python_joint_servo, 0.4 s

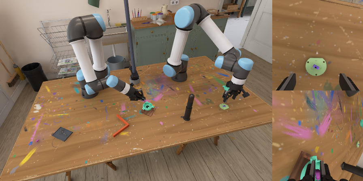R joints 19 12 144 177 49 -143, 345 -11 88, 3 71 -70, 15 69 71, 8. L joints -34 9 119 129 89 -23, 533 567 102, 1 -1 -100, 18 -98 1, 76. Camera 1172 -193 853, -77 13 -63, 21 98 -6
right.servo_j([0.335, 0.211, 2.518, 3.094, 0.853, -2.499])
right.gripper.move(0.008)
left.servo_j([-0.586, 0.155, 2.082, 2.249, 1.553, -0.409])
left.gripper.move(0.076)

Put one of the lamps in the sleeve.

right.servo_j([0.336, 0.218, 2.519, 3.099, 0.855, -2.496])
right.gripper.move(0.007)
